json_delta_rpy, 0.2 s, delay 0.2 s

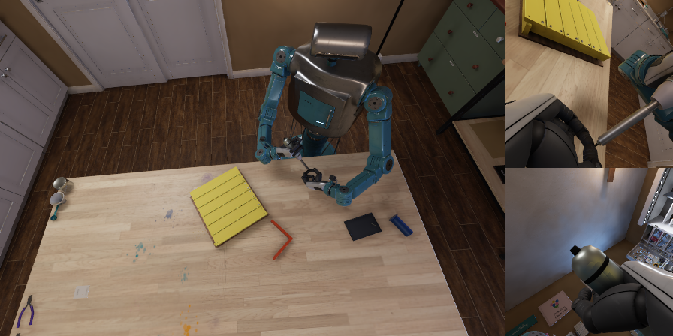R 383 71 268, -88 33 36, 46 77 44, 0, tips 35 64 103, 20 38 68, 5 37 67. L 415 152 109, -69 -69 -20, -67 52 53, 0, tips 18 -41 106, 19 -53 108, 7 -45 63. Base. Camera 955 301 1157, -32 -32 -89, -62 78 -6

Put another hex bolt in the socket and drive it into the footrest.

{"left": {"position": {"x": 1.9, "y": -0.6, "z": -0.4}, "rotation": {"roll": 0.6, "pitch": -5.3, "yaw": 6.7}, "middle": {"middle_x": 0.0, "middle_y": -0.8, "middle_z": 2.5}}}
